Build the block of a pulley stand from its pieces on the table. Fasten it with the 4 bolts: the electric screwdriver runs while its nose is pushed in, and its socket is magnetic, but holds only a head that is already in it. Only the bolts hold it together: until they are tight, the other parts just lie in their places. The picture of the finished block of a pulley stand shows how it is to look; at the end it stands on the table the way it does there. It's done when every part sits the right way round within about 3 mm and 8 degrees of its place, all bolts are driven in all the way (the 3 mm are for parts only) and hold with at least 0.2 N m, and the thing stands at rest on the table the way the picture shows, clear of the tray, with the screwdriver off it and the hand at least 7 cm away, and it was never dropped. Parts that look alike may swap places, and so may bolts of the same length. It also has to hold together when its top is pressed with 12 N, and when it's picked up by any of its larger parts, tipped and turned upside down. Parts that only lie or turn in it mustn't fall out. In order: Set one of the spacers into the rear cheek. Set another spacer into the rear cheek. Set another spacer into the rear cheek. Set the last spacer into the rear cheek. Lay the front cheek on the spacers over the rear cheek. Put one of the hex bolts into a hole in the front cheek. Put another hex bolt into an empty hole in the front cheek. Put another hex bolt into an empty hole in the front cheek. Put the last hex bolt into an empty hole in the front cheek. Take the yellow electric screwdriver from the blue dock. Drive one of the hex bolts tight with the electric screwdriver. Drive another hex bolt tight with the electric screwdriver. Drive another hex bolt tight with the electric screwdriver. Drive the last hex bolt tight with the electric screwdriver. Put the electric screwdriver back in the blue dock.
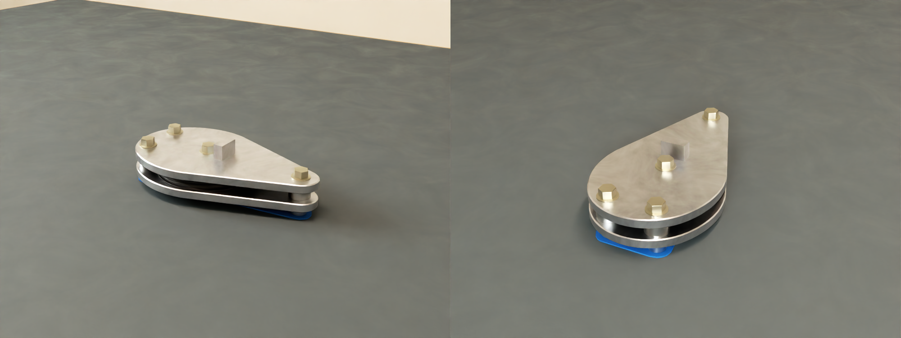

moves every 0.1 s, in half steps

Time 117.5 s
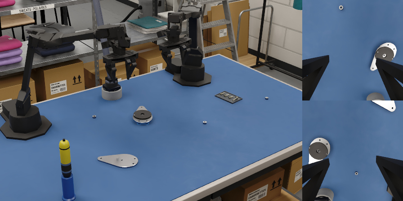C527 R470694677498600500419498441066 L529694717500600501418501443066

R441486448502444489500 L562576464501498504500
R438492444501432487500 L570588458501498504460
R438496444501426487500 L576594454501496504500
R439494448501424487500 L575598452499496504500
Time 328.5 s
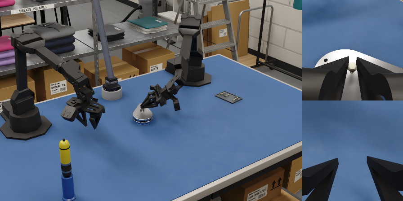C527 R444722631512598518582500443040 L492738706418557491487497599010

L502498498
L502500498
L501502496
L501502496
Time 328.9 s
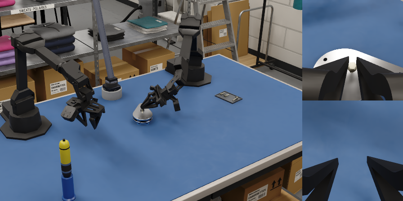C527 R444722631512598518582500443040 L492739706418557491487497599010

hold
hold
hold
hold
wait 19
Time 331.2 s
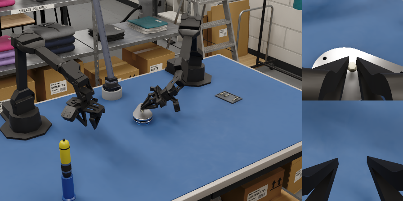C527 R444722631512598518582500443040 L493740706418557491487497599010

hold
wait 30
L501492496498498500515
L501492496498498500509
hold
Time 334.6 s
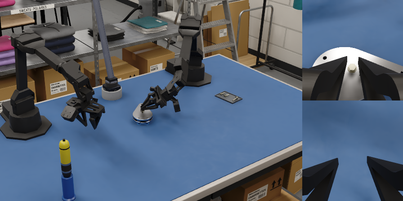C527 R444723631512598518582500443040 L493740706418557491486497599019

hold
hold
hold
hold
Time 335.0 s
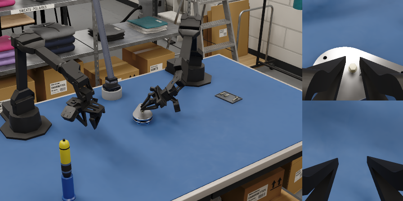C527 R444723631512598518582500443040 L493740706418557491486497599019

hold
hold
hold
hold
hold
hold
hold
hold
hold
hold
hold
hold
hold
hold
hold
hold
hold
hold
hold
hold
hold
hold
hold
hold
hold
L499490496
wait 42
L499488496
L501466494494500501500
L502436489488500503500
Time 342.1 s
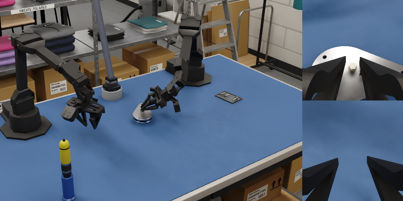C527 R444723631512598518582500443040 L493740706418557491486496599019

L502414491
L503396495489502498500
L518392508495500495500
L543404525499500488500
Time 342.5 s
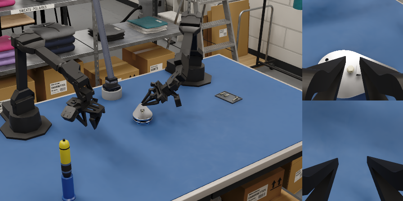C527 R444723631512598518582500443040 L494733707420559492486494599019

L573424541506498480500
L599446558512496473500
L613462565517494467500
L613470567519494465507
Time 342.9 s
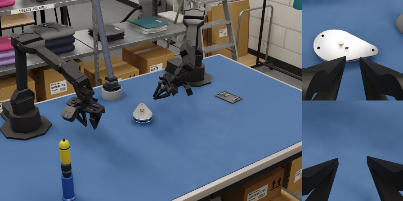C527 R444723631512598518582500443040 L509730716430571498483486597020

L611474565518492463500
L606476562518490461500
L606478560518490461500
L603480559518490461500
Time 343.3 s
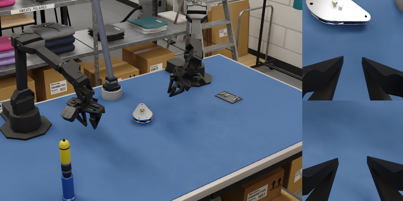C527 R444723631512598518582500443040 L525731725447584506474476594026

L603482557516488462500
L602484555516488460500
L600486554513486458500
L598486554513486458500
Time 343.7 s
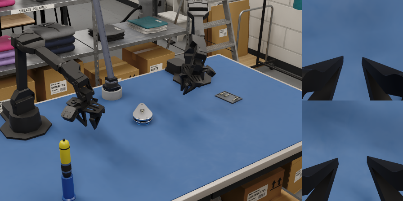C527 R444723631512598518582500443040 L541733734466593514462472588026

L596486554513484458500
L597486556511484459500
L599488558511484457500
L601488559508484455500
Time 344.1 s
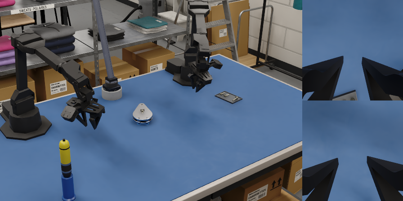C527 R444723631512598518582500443040 L554734742483596521450473583026

L606490560508484455500
L610490562506484456500
L617494564506484454500
L622500567506484454500
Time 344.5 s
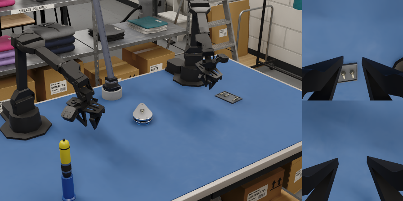C527 R444723631512598518582500443040 L572736753507596529437482575026

L619518566506484456500
L612540563507486459500
L587552552507490466500
L560562538504494472500
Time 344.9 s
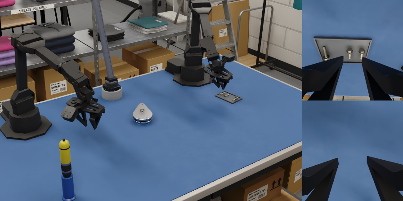C527 R444723631512598518582500443040 L587741761523591534429492570026

L534560523504496481500
L519548512
L510532506
hold
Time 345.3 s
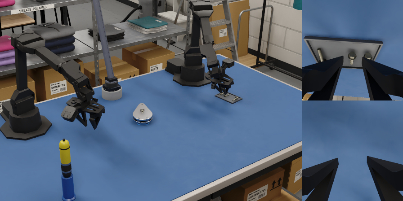C527 R444723631512598518582500443040 L591749764530589536427497569026

L505508503
hold
hold
hold
hold
hold
hold
hold
hold
hold
hold
hold
hold
hold
hold
L502500500
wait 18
